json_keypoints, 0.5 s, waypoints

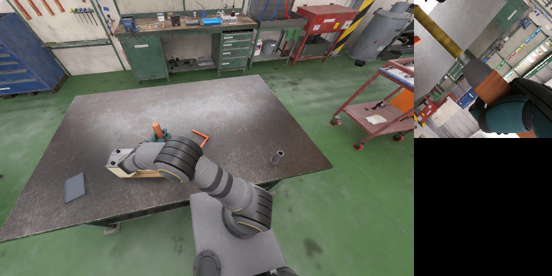R 439 227 1042, 23 -97 -8, 97 24 -5, 0, tips 30 55 86, 17 30 60, 5 29 59. Base. Camera 11 145 1550, 58 -12 -80, -20 -98 0
{"arm": {"points": [411.5, 343.6, 1051.6, 429.5, 224.9, 1042.5, 448.9, 229.6, 1041.4], "thumb": [29.9, 54.7, 85.6], "index": [16.6, 30.1, 60.0], "middle": [4.6, 29.4, 59.3]}, "base": [0.0, 0.0, 0.000]}

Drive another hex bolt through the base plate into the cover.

{"arm": {"points": [410.7, 344.0, 1050.1, 428.5, 225.3, 1041.4, 447.9, 230.0, 1040.3], "thumb": [28.1, 58.1, 83.8], "index": [18.6, 37.9, 44.7], "middle": [4.8, 39.0, 46.8]}, "base": [0.9, 0.1, 0.000]}
